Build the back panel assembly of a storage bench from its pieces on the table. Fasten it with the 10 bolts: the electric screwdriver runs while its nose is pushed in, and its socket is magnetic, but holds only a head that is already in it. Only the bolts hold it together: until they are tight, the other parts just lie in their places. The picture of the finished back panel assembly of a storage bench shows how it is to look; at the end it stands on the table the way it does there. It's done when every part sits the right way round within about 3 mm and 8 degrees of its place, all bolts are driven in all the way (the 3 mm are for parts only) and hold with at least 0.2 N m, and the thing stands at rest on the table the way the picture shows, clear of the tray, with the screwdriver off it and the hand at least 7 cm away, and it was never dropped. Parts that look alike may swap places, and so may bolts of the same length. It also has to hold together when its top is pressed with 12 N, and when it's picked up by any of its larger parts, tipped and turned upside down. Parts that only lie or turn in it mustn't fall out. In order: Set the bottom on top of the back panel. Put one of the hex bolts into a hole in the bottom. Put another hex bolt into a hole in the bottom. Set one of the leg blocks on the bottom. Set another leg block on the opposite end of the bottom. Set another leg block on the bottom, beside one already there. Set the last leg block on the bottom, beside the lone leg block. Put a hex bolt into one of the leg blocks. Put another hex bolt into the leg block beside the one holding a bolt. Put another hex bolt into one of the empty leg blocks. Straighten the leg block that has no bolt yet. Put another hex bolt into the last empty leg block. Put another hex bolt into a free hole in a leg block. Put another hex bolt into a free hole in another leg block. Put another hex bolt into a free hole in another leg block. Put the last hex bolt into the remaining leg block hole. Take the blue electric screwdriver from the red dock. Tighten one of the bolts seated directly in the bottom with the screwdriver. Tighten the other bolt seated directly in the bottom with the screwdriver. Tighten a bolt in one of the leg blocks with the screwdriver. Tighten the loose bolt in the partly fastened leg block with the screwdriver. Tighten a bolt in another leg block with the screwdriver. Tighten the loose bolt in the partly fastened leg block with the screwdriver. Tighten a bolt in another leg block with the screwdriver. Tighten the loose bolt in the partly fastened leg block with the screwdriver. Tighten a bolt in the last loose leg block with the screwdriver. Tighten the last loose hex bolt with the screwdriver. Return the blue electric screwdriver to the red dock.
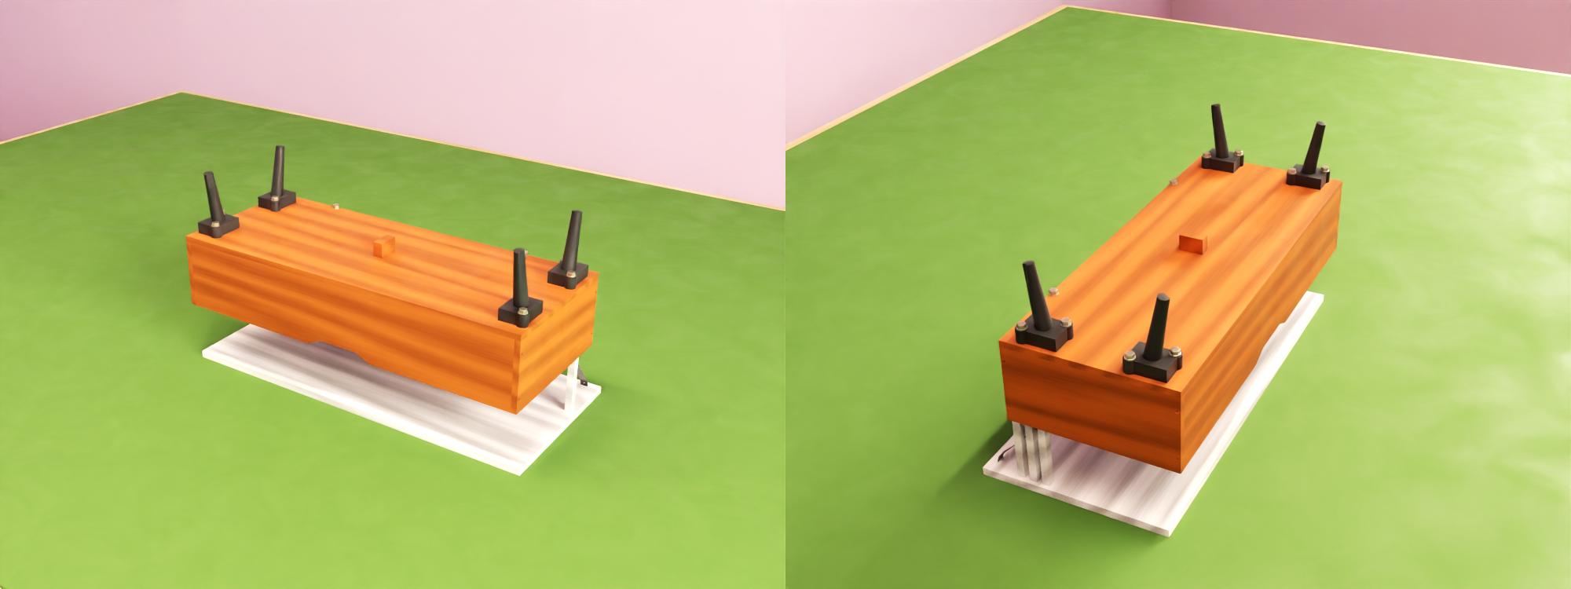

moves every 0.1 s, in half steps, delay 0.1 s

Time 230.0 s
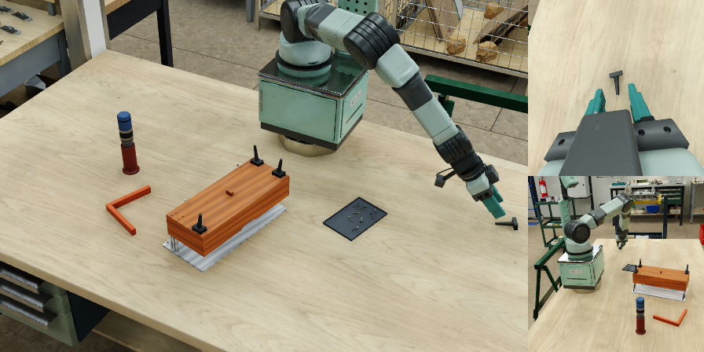C537 R650795609561579491486500401044e561688628

R515534498500510500500
R513534498500510500500
R508532500
R502522499
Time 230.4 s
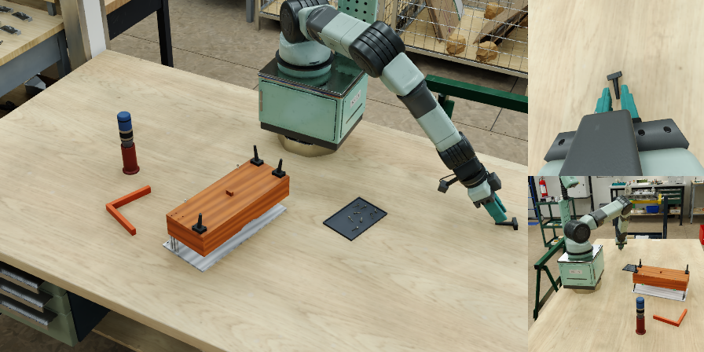C537 R653802609560579487479500402020e565694628

R499516498
R500512500
R502508501
R502504501
